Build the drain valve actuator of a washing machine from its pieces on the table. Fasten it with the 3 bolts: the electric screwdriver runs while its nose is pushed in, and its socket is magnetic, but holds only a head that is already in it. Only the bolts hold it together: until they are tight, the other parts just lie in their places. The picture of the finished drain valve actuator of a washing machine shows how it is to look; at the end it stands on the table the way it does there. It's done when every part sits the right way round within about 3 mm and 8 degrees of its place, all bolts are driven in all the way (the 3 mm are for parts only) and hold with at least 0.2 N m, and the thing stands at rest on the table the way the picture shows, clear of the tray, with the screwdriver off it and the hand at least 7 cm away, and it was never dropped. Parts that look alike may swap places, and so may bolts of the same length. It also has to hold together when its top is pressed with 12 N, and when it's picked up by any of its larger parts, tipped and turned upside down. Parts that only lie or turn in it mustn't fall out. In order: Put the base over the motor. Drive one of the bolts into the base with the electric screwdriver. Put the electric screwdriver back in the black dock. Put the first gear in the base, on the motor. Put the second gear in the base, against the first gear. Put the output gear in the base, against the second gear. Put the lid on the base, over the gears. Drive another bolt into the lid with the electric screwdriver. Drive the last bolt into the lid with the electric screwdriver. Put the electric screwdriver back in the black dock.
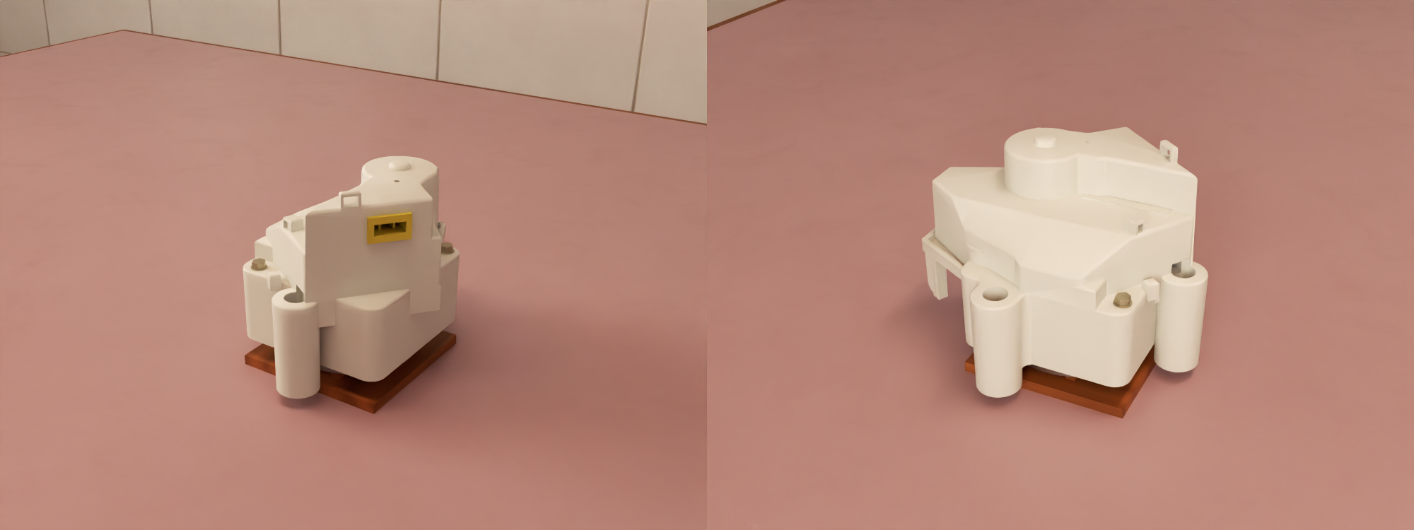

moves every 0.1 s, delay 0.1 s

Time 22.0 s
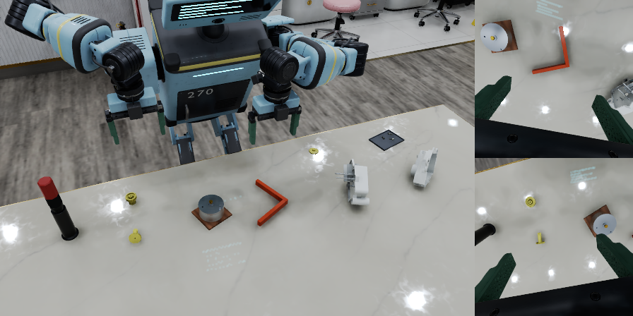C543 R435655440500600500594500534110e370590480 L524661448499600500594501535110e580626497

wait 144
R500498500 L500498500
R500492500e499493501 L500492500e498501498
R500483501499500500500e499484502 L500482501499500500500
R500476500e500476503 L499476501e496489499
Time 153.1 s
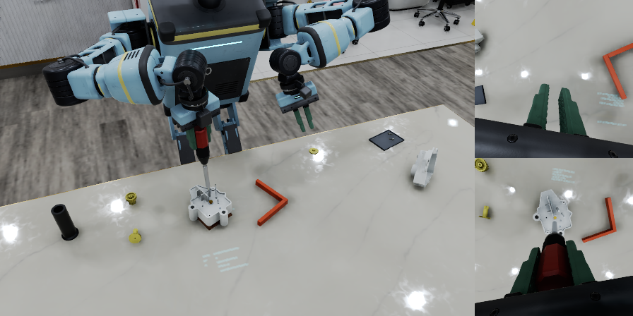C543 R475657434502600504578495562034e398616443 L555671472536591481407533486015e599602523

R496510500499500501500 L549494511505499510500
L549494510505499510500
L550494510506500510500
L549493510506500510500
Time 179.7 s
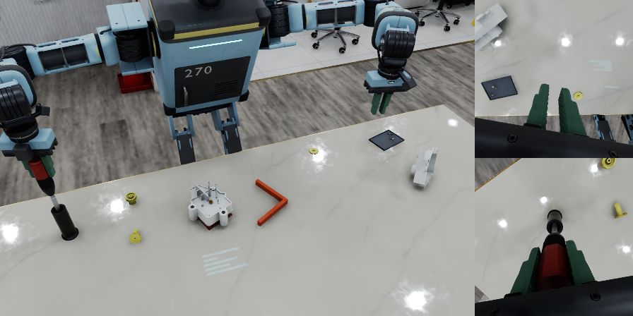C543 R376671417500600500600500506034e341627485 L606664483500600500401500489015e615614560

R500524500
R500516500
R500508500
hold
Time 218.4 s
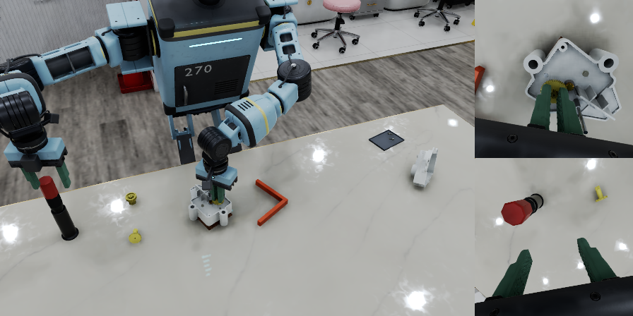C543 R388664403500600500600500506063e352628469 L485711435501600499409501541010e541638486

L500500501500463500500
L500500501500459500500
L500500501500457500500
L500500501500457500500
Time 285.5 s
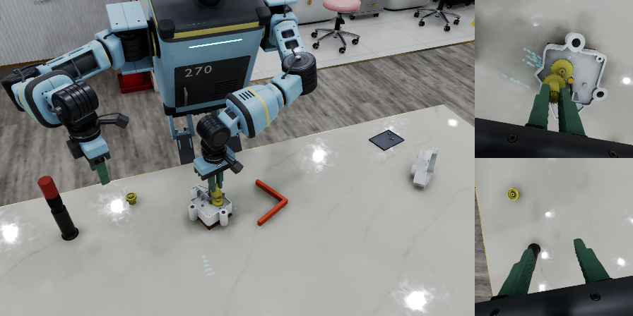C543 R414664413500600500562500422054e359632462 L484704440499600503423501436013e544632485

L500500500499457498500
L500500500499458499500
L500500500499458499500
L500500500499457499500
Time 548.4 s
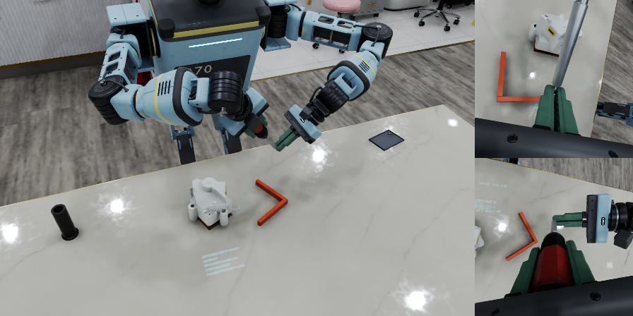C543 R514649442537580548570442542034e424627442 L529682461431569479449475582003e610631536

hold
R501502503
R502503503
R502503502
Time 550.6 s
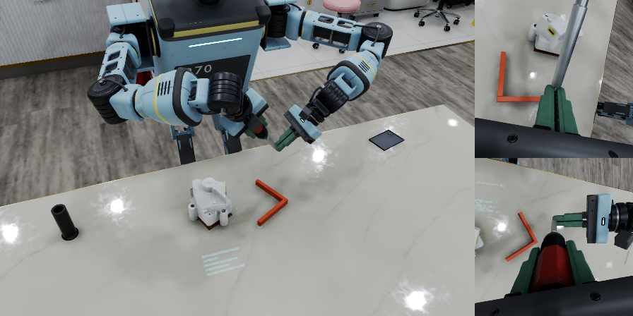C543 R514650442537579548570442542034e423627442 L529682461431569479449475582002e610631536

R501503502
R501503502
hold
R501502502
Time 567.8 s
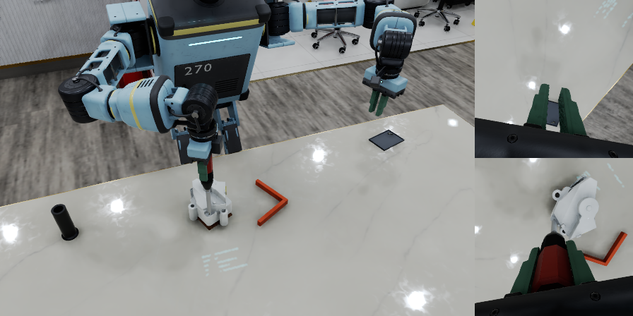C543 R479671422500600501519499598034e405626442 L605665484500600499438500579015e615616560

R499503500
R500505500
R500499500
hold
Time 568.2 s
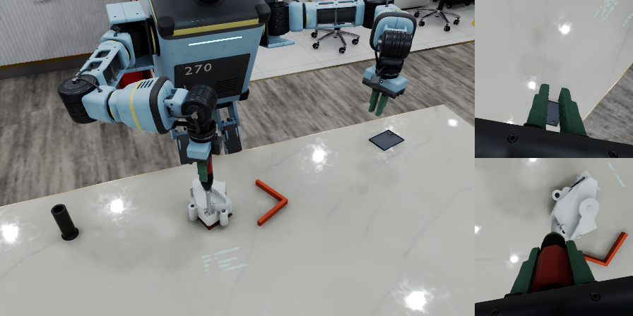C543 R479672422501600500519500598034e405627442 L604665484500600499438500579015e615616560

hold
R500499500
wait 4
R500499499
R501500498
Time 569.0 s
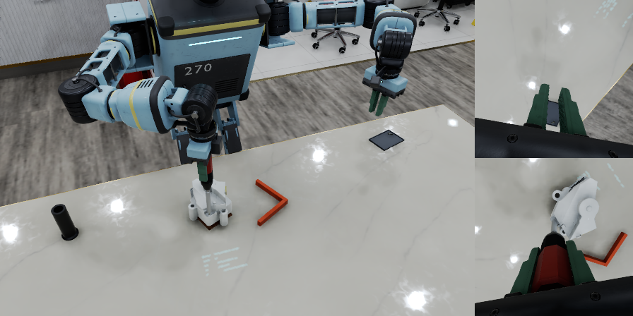C543 R479671422500600501519499598034e405627442 L604665484500600499438500579015e615616560

R502500498
R502500500
R501500503
R500500504
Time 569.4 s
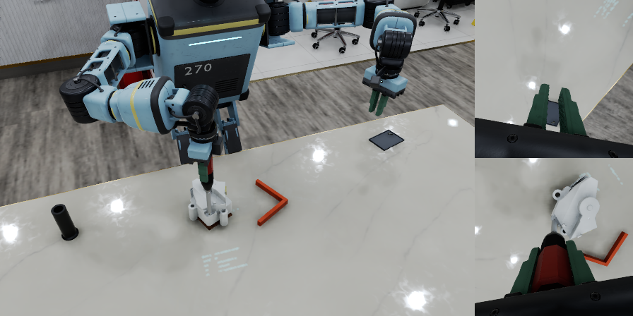C543 R480671421500600501519499598034e406626442 L604665484500600499438500579015e615616560

R497500503
R496500501
R497500498
R499500497
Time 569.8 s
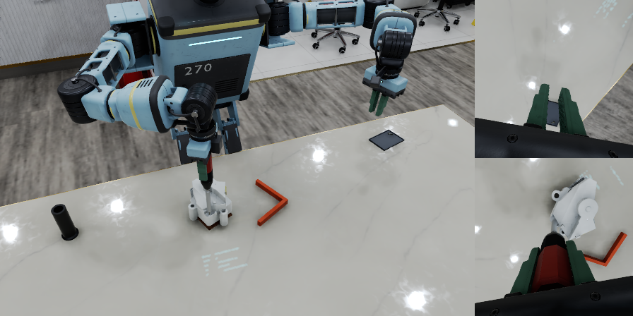C543 R479671423501600500519500598034e404627442 L605665484500600499438500579015e615616560

R501500497
R502499499
R502498500
R502498501
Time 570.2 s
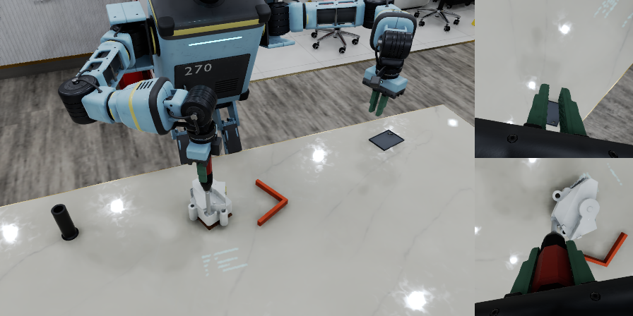C543 R479672422500600501519499598034e405627442 L605665484500600499438500579015e615616560

R501499502
hold
R498499501
R498499500
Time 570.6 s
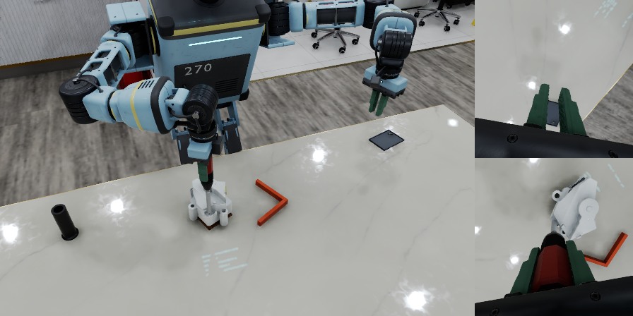C543 R479672422500600500519500598034e405627442 L604665484500600499438500579015e615616560

R499499499
R500500499
R501500500
R501500500
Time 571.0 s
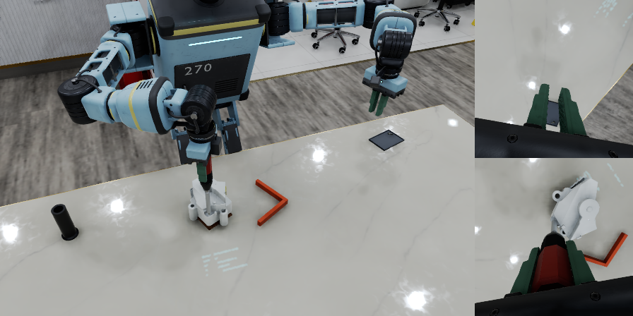C543 R479672422500600501519499598034e405627442 L604665484500600499438500579015e615616560

hold
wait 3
R500500500
R500503500
R500505500
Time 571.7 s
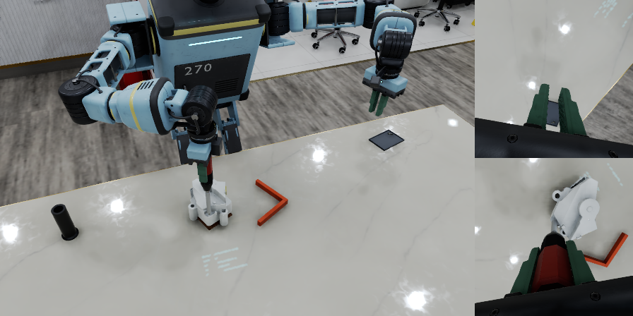C543 R479672422500600501519499598034e405627442 L604665484500600499438500579015e615616560

R500506500
R500507500
hold
R500505500
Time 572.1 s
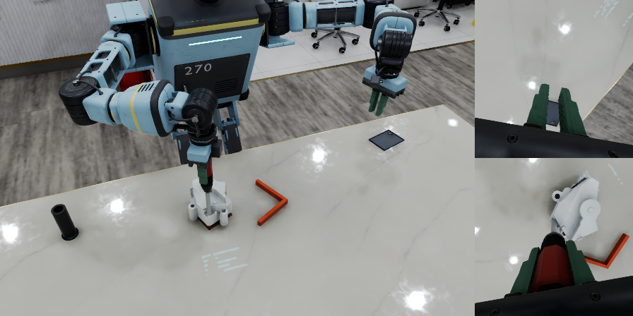C543 R479674422500600501519499598034e405628442 L604664484500600499438500579015e615616560

R500506500
hold
R500506500
hold
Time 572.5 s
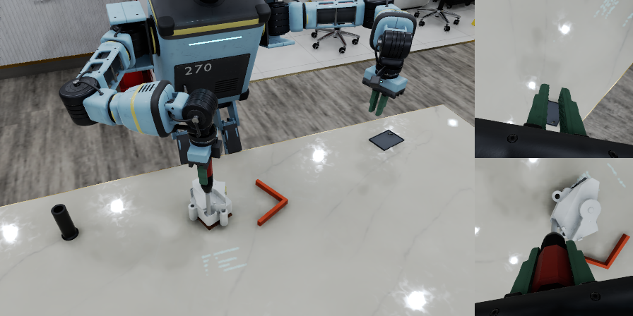C543 R479675422500600501519499598034e405628442 L604665484500600499438500579015e615616560

hold
R500507499
hold
hold
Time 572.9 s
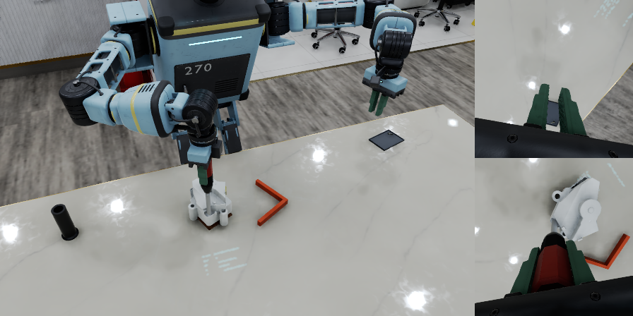C543 R479675422500600501519499598034e405629442 L604665484500600499438500579015e615616560

hold
hold
R500507500
hold
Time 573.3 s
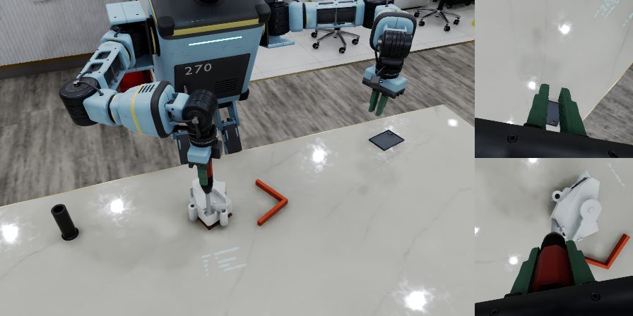C543 R479675422500600501519499598034e405629442 L604665484500600499438500579015e615616560

hold
hold
hold
R500507500
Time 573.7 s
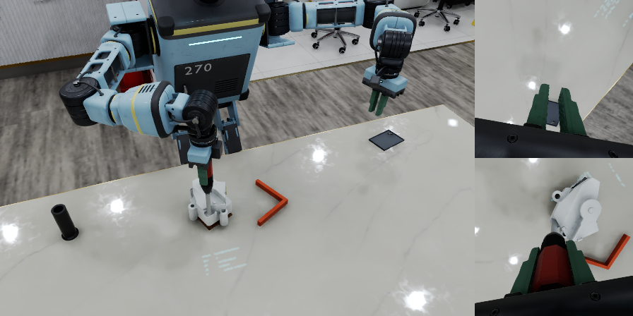C543 R479675422500600501519499598034e405629442 L604665484500600499438500579015e615616560

hold
hold
hold
hold
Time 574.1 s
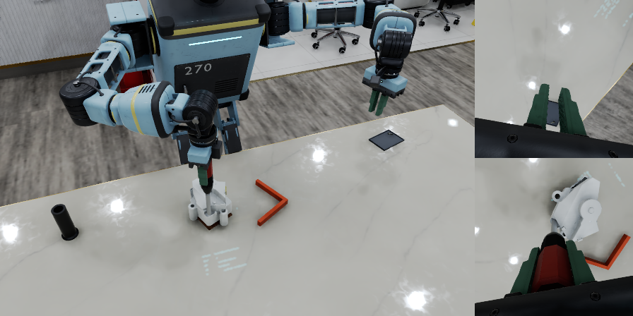C543 R479675422500600500519500598034e405629442 L604664484500600499438500579015e615616560

hold
hold
hold
hold
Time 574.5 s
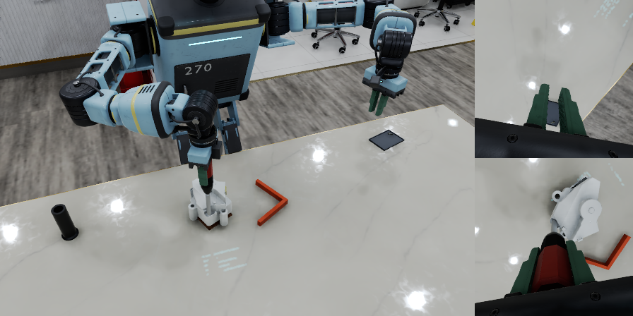C543 R479676422500600501519500598034e405629442 L604664484500600499438500579015e615616560

R500506499e510557506
hold
R499508499
R499507499
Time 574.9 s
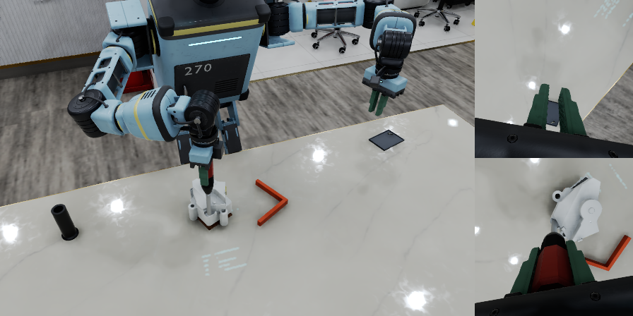C543 R479676422499600500518500598034e408641443 L604665484500600499438500579015e615616560

hold
hold
hold
R500507500
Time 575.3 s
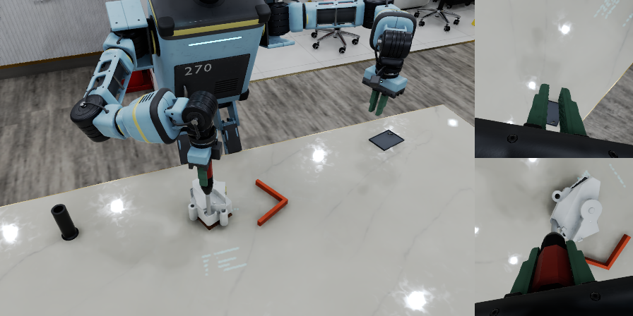C543 R479676422500600501519499598034e408643443 L604664484500600499438501579015e615616560

hold
hold
hold
hold
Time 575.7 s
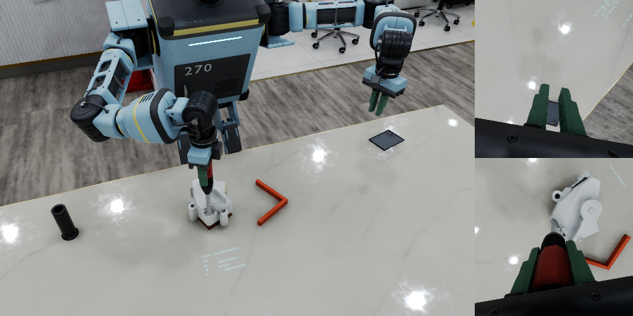C543 R479676422500600501519499598034e408643443 L604664484500600499438501579015e615616560

hold
hold
hold
hold
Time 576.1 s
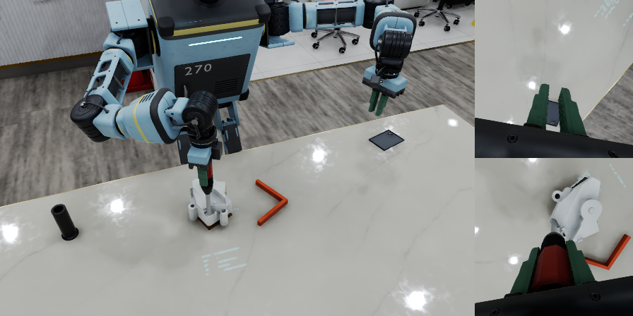C543 R479676422500600501519499598034e408643443 L604664484500600499438500579015e615616560

Re504517504
R500506500
Re499504501
R500504500
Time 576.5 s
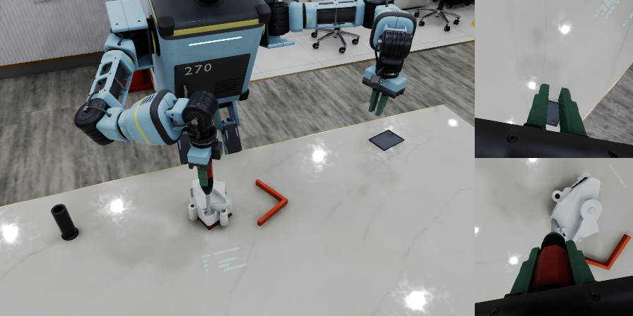C543 R479676422500600500519500598034e410646444 L604664484500600499438501579015e615616560

R500501500500499499500e496494499
R500495500e495488498
R500487500e496482497
R500480501e497478497
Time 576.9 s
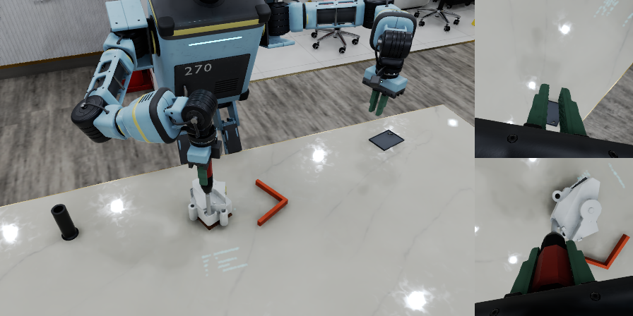C543 R479675422500600501518499598034e408643443 L604664484500600499438501579015e615616560

R500472501e498473497
R499476501e499476497
R499482500e499482498
R499489500
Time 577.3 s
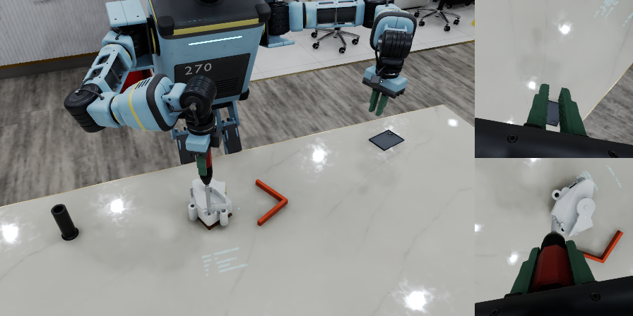C543 R479665422501600500518499598034e407633442 L605664484500600499438500579015e615616560

hold
hold
hold
hold
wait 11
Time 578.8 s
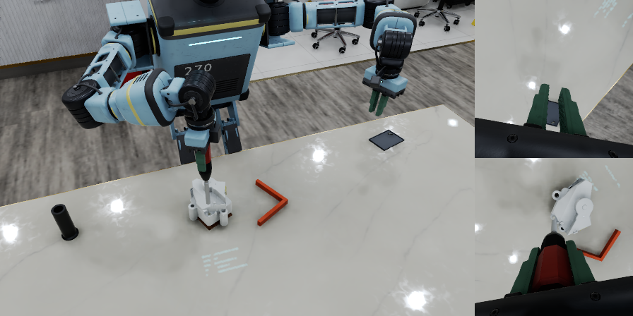C543 R479663422501600501518499598034e407630442 L604665484500600499438500579015e615616560

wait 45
L502502502500501500509
L506505506501503500500
L511510513501505500500
L516517519502508500500
L521524525503511500500
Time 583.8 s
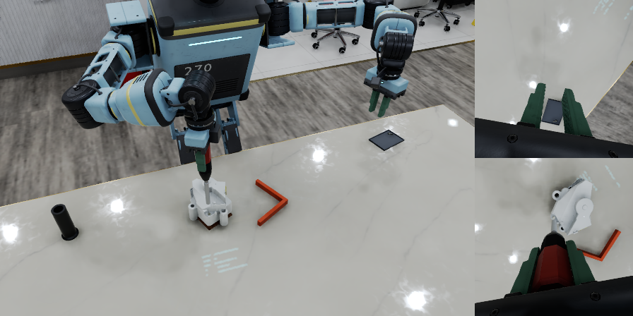C543 R478663422501600501518499598034e407630442 L607667486500600500442500581024e616617563

L525529530503513500500
L528530532503514500500
L529531533503515500500
L529531533504515500500
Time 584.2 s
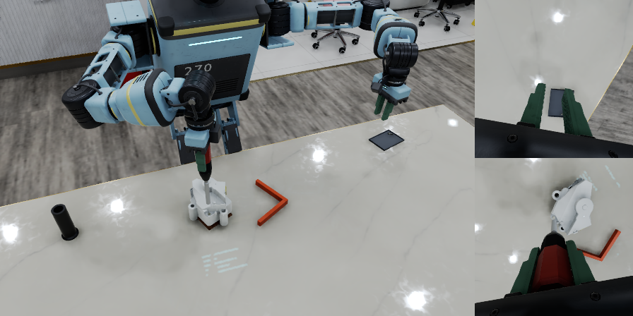C543 R479663422501600501518499598034e407630442 L617679499500600505458496591024e616622573

L529531534504514500500
L529530533504514501500
L530529533504515501500
L530529533503515501500
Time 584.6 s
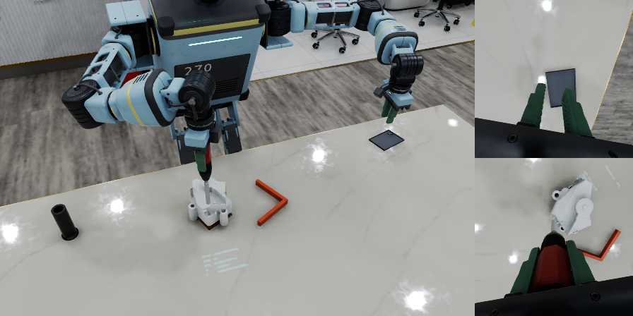C543 R479663422501600501518499598034e407630442 L630692514501599510479490597024e615626583

L530530534503514501500
L528529532504513501500
L524525527503512501500
L518519521502510501500
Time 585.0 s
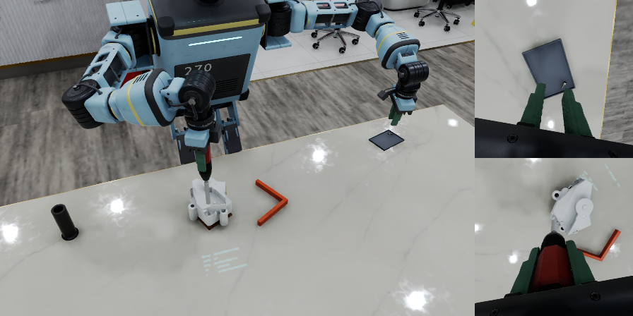C543 R479663422501600501518499598034e407630442 L643705528502599515501485599024e614628587

L512512514502507500500
L506507508
L502503503500501500500
hold
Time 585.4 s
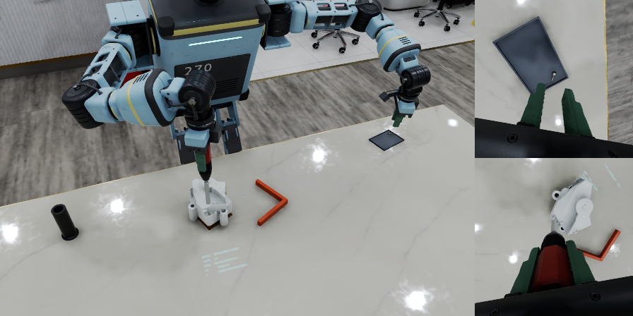C543 R479663422501600501518499598034e407630442 L649712535503598518512482598024e614628588

hold
L500500500
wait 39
L500500500500500500486
L501504500
L502509500501499500500
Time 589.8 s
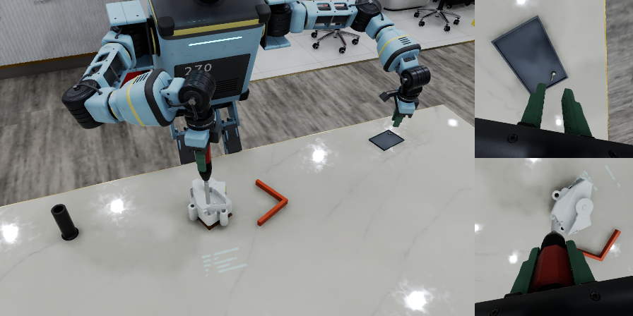C543 R479663422501600501518499598034e407630442 L649712535502598517512482598016e614628588

L504518501501498500500
L506526502501498500500
L505527502
L502523503500499500500e502502489
